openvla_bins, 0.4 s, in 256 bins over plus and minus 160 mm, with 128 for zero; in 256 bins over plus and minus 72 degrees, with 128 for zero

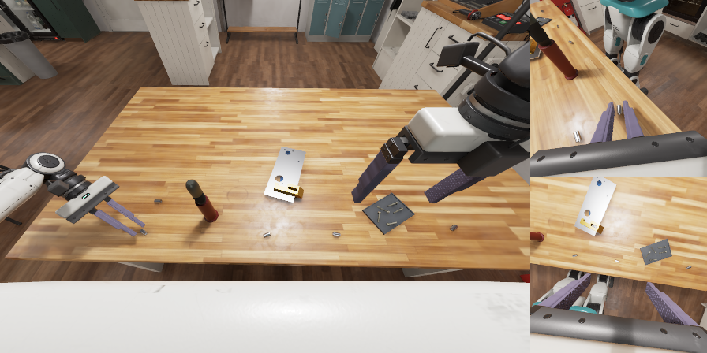R 240 33 323, 0 57 82, 100 0 0, 128. L -398 159 546, 58 70 42, -49 71 -50, 20. Base. Head 0 55. Camera 576, 0 -57 -82

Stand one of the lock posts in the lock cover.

128 128 128 128 128 128 255 128 135 139 128 128 128 41 128 128 128 128 128
